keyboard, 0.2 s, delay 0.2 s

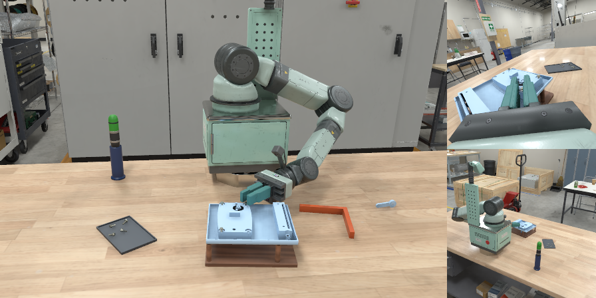R 67 476 924, -73 3 -68, -68 -1 73, 13. Camera 573, 0 35 94, 100 -1 0

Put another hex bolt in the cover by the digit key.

> a1 r4 z9
